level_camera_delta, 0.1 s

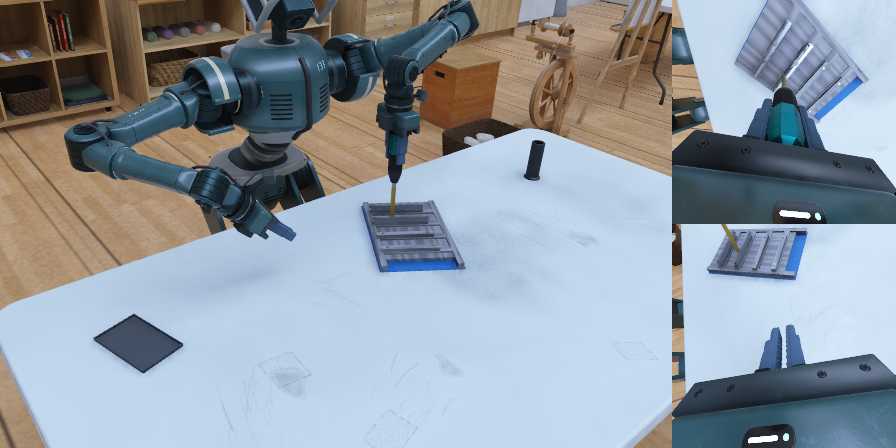R -84 677 1120, 66 66 35, 48 -1 -88, 8. L 159 613 1381, 1 100 -1, 52 -1 -85, 34. Base. Camera 1575, 1 50 86, 100 -3 0

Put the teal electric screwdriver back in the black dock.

R500500500500500500501 L501483501500500500467 B500500500
